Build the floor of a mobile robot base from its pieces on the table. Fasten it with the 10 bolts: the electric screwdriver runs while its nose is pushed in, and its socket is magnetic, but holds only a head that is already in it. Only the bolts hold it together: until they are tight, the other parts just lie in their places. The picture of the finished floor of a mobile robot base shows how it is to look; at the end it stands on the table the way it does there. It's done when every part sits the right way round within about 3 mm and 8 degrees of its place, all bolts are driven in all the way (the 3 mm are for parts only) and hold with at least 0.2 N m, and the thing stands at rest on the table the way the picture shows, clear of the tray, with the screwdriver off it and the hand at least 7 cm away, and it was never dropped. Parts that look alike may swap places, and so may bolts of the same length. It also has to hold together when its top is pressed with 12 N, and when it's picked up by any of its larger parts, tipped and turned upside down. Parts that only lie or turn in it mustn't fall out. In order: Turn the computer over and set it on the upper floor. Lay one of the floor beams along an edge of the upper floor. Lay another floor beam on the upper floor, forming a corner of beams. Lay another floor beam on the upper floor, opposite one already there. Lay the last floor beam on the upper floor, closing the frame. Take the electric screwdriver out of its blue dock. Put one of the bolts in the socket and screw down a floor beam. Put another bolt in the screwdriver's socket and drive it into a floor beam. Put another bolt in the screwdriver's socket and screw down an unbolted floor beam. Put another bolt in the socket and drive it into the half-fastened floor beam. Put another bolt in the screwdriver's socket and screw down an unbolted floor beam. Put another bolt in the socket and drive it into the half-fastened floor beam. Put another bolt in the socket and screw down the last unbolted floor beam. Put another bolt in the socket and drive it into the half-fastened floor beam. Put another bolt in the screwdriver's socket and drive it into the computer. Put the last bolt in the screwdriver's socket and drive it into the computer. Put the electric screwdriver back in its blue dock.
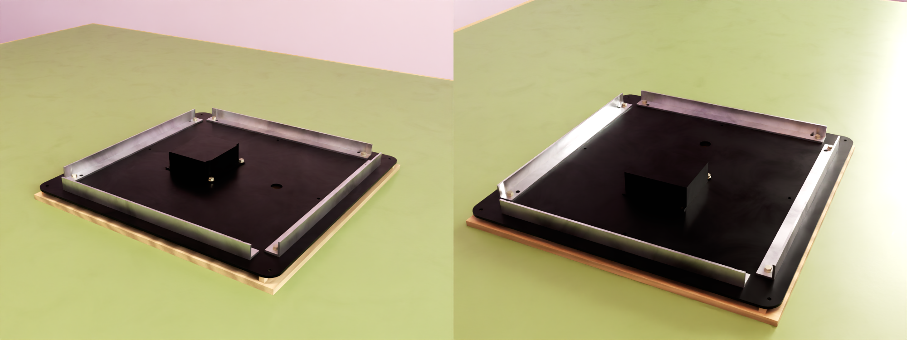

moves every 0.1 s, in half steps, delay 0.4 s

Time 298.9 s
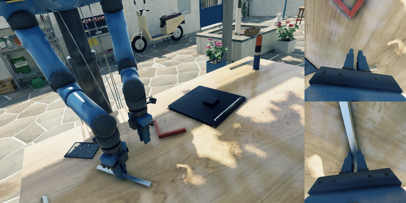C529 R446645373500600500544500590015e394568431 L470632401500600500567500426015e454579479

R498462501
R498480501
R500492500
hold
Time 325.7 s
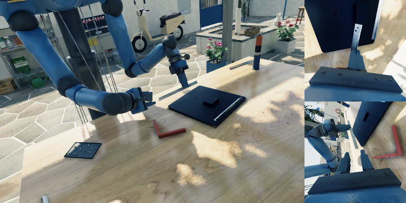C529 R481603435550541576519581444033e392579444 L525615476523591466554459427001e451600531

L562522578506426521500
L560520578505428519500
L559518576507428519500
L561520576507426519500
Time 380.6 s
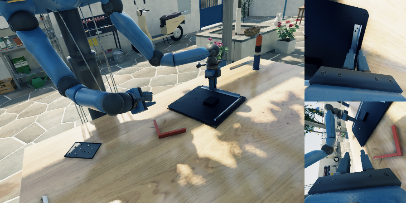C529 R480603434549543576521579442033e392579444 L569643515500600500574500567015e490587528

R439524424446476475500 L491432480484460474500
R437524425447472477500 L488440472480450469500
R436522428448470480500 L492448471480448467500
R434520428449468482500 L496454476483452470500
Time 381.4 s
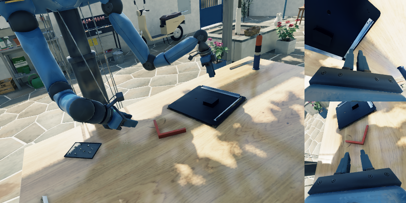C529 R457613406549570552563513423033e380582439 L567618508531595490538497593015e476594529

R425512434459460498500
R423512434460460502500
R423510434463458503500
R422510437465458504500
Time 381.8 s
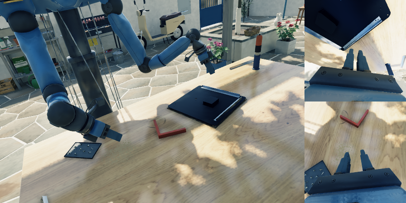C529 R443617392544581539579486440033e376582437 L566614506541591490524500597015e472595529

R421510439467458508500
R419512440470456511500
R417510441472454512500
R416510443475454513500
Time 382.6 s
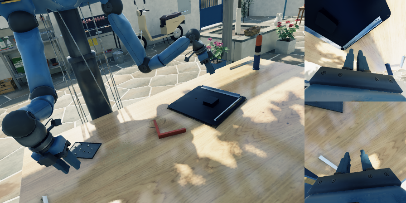C529 R405622362520597512596478517033e367580428 L566614506541591490524500597015e472595529

R448500474491474512500
R469500484495482508500
R487500492498492505504
hold
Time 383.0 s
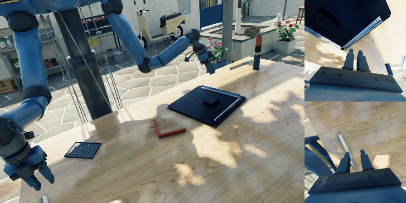C529 R389623352506600505588492546033e364578425 L566614506541591490524500597015e472595529

R500500500500500500500
hold
hold
hold
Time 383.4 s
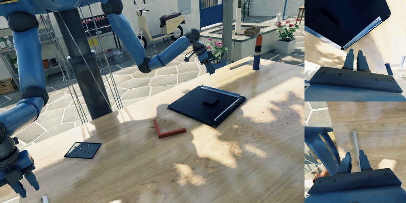C529 R381623348499600501581500559027e362577424 L566614506541591490524500597015e472595529

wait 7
R500500500 L500500500
R500510500e500512500 L500510500e498512501
R500528500e500528500 L500528500e498530501
R501542502e500544500 L500542500e500544500
R500548500e500550500 L500548500e500550500
R500548500e500550500 L500548500e500552500
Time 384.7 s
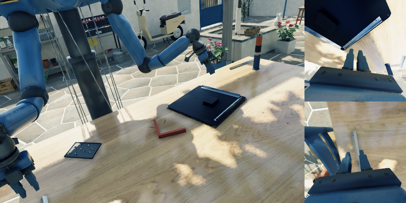C529 R381623348500600501581500559027e362578424 L566614506541591490524500597015e472596529

R500540500e499546498 L500540500e502546499
R500526500e501534497 L498526501e502534499
hold
L500500500
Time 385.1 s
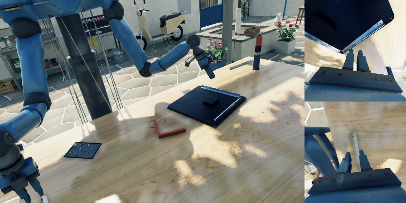C529 R381633348500600501581500559027e362588424 L566624506541591490524500597015e472606529

hold
hold
hold
hold
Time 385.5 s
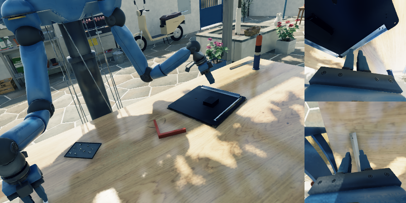C529 R381638348500600501581500559027e362592424 L566628506541591490524500597015e472610529

hold
hold
hold
hold
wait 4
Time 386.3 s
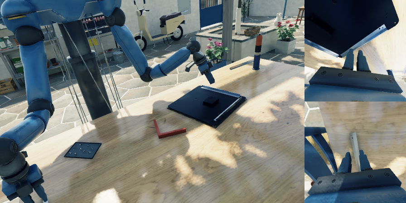C529 R381638348500600501581500559027e362592424 L566629506541591490524500597015e472610529

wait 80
R503502497
R510508488
R521514475
R529520462
R532524454
R532524454
R524524468
R514524484
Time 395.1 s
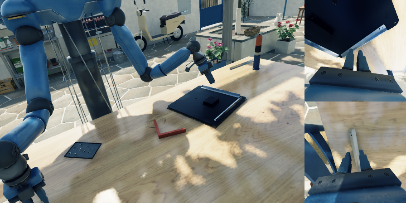C529 R384641344499600501581500559027e365586419 L566629506541591490524500597015e472610529

R505520496
R502514499
R500510500
R500508500
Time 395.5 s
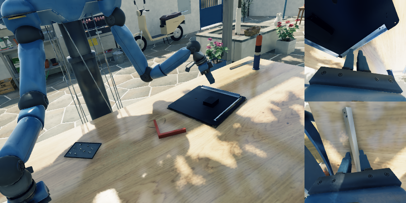C529 R390646336499600501581500559027e369575410 L566629506541591490524500597015e472610529

hold
hold
hold
hold
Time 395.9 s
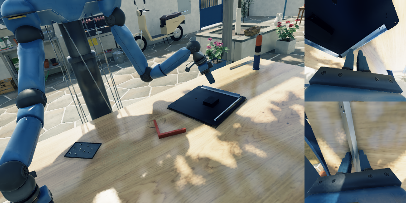C529 R391649335499600501581500559027e369574410 L566629506541591490524500597015e472610529

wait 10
R500504500500500500497
hold
hold
R500504500500500500497
hold
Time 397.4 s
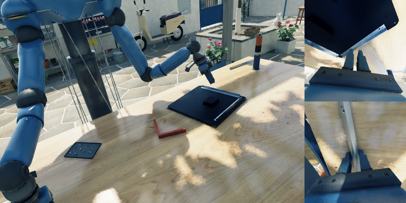C529 R391650335500600501581500559027e369574410 L566629506541591490524500597015e472610529

R500504500500500500497
hold
R498504501500500500497
hold
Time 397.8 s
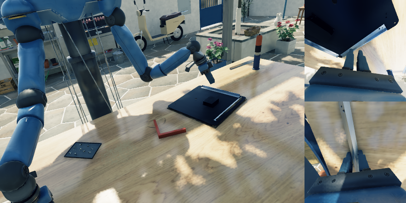C529 R391650335500600500581500559021e369574410 L566629506541591490524500597015e472610529

R500504500501500502497
hold
R498504501500500500497
hold
R497504499500500500497
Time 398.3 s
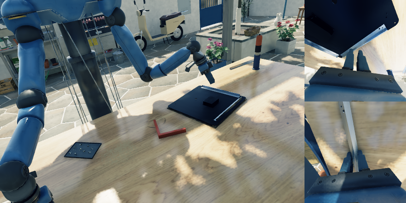C529 R391650335500600500581500559019e369574410 L566629506541591490524500597015e472610529

hold
hold
R500502500
R500498500
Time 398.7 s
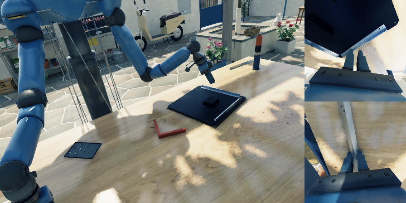C529 R391650335500600500581500559019e369574410 L566629506541591490524500597015e472610529

R499494498
R499492498500500500497
R500490500
R500490500500500500497
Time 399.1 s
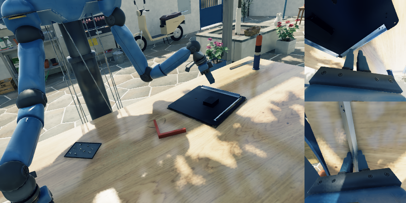C529 R391650335500600500580500559017e369575410 L566629506541591490524500597015e472610529

R500492500
R500492500 L500500500
R500492500500500500497
R500482500
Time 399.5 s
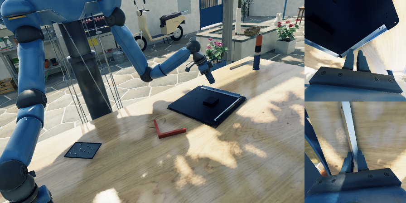C529 R391648335500600500580500559017e369575410 L566629506541591490524500597015e472610529

R500472500
R500458500500500500497
R501444502
R501448502
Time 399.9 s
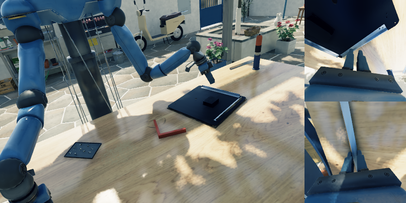C529 R391646335500600500581500559015e369575411 L566629506541591490524500597015e472610529

R500464500
R500482500
R500492500
hold
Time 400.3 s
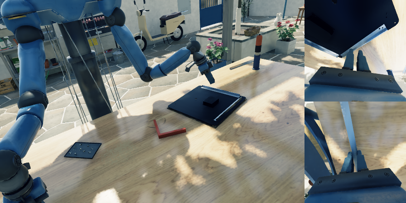C529 R391636335500600500581500559015e369577412 L566629506541591490524500597015e472610529

hold
hold
hold
hold
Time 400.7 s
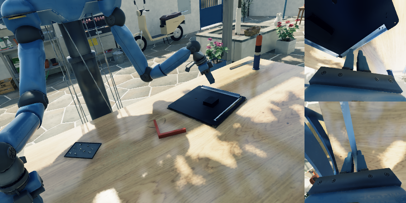C529 R391632335500600500581500559015e369576412 L566629506541591490524500597015e472610529

hold
hold
hold
hold
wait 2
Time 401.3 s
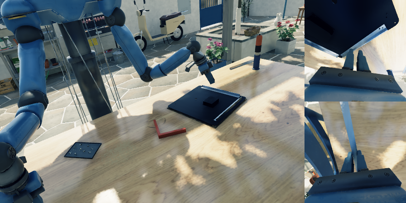C529 R391632335500600500581500559015e369576412 L566629506541591490524500597015e472610529

hold
hold
hold
hold
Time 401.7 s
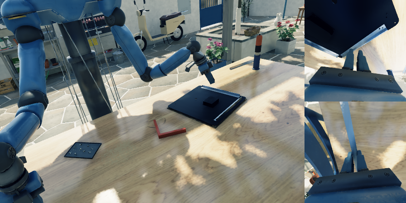C529 R391632335500600500581500559015e369576412 L566629506541591490524500597015e472610529

hold
R498500501500500500497
hold
hold
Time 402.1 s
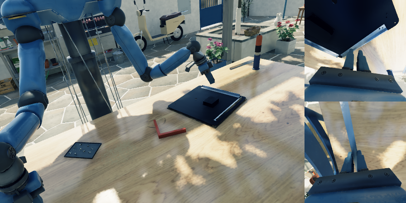C529 R391632335500600500581500559015e369576412 L566629506541591490524500597015e472610529

hold
hold
hold
hold
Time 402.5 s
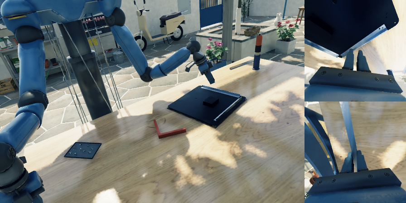C529 R391633335500600500581500559015e369576412 L566629506541591490524500597015e472610529

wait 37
R500496500 L500498500
R500490500 L500490500
R500480500e502478499 L500478500e500480500
R500468500e500462500 L500468500e496464501
R500456500e500454500 L499460503e496454501
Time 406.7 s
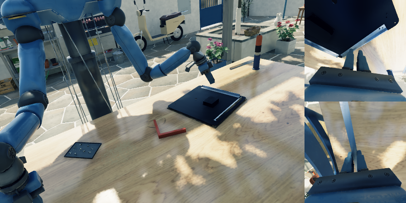C529 R391632335500600501581500559015e369576412 L566629506541591490524500597015e472610529

R499450503e501450502 L499452503e498450501
R501442502e500442500 L500442500e498442501
R500436500e501432502 L500436500e496432501
R500434500e501424502 L500434500e494422502
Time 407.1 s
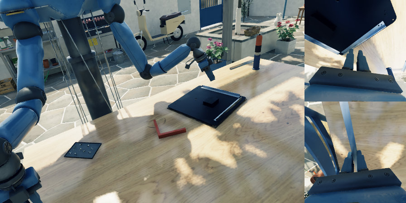C529 R391625335500600500581500559015e369570411 L566622506541591490524500597015e472603529

R499432503e499416504 L500432500e490412502
R499432503e498410507 L500430500e486404503
R499432503e497404510 L500432500e482396504
R499436503e496402512 L500438500e477392506
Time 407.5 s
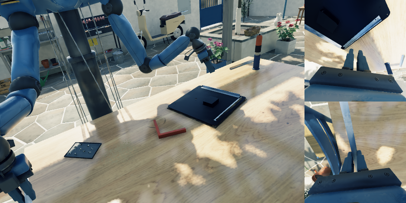C529 R391612335499600501581500559015e369558411 L566608506541591490524500597015e474593529

R499444504e497404516 L500446500e473392508
R498454505e495408517 L501452502e469394507
R498462505e496414518 L501460502e469400507
R498474505e496426518 L500472500e469410507
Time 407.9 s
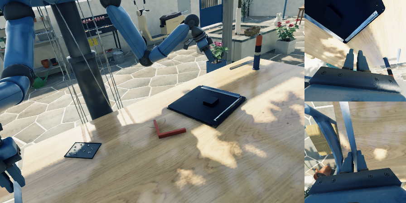C529 R391597334499600502581499559015e369546409 L566593506541591490524500597015e476582528

R499486504e495440517 L500484500e469426507
R499494504e497456514 Le472444506
Re498472511 L500500500e481462505
hold
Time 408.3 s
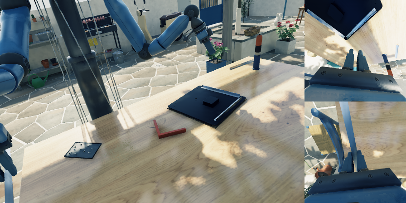C529 R391588335499600502581499559015e369537410 L566584506541591490524500597015e476572528

hold
hold
hold
hold
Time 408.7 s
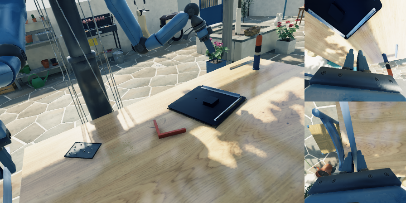C529 R391588335500600501581500559015e369531412 L566584506541591490524500597015e472565529

hold
hold
hold
B500504500
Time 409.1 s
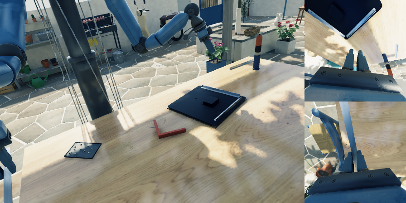C529 R391588335500600501581500559015e369532412 L566584506541591490524500597015e472565529

B500512500
B500521500
B500530499
B500537499
B500543500
